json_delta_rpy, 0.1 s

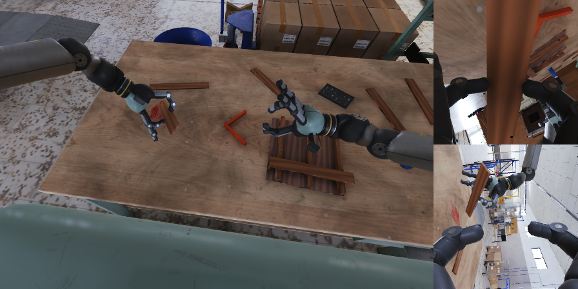R 472 -78 286, 0 100 3, 0 -3 100, 48, tips 0 -34 129, 23 102 129, 0 32 131, -23 101 131. L 528 235 172, 0 -69 -73, 69 -53 50, 35, tips 0 27 129, 23 -84 143, 0 -25 130, -23 -88 141. Base. Camera 122 10 699, 51 7 -86, 14 -99 0

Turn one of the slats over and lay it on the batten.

{"right": {"position": {"x": 0.0, "y": 5.1, "z": -1.4}}, "left": {"position": {"x": -6.6, "y": -17.2, "z": 9.5}, "rotation": {"roll": -4.4, "pitch": -2.9, "yaw": -2.4}, "grip": 0.16}}
